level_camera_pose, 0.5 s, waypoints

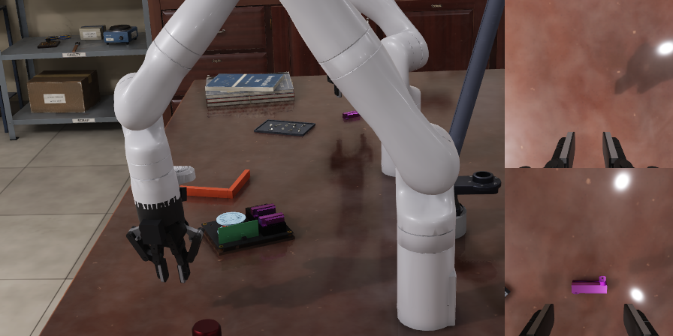R 235 680 2311, 1 100 0, 93 0 38, 68. L -179 668 1266, 7 99 10, 96 -4 -26, 28. Camera 1524, -2 36 93, 100 7 0
R559670828501600500593500538068 L455667567507599510596496474028

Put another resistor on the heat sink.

L443668546508599512590487542028
